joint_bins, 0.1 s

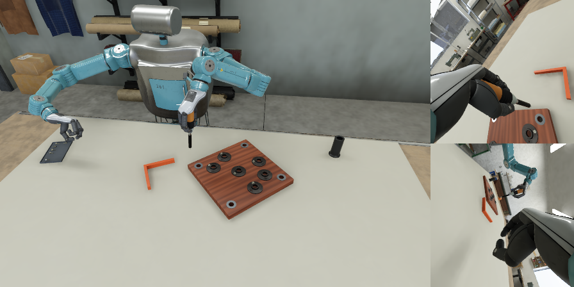R joints 78 64 -63 84 139 -56 -104, 603 -274 878, 49 39 -78, -11 92 39, 2, tips 18 34 107, 18 59 108, 7 44 72. L joints 99 50 -56 104 70 -86 30, 599 232 993, 4 1 -100, -95 32 -4, 21, tips 15 -22 124, 24 -59 126, 7 -57 126. Torso joints 163. Base. Camera 1351 481 1550, -76 -16 -63, -18 98 -3

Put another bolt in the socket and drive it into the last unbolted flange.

134 132 121 122 123 129 146 5 128 128 128 128 128 128 128 128 128 124 136 130 123 132 132 114 17 128 128 128 128 128 128 128 128 128 128 128 128 128
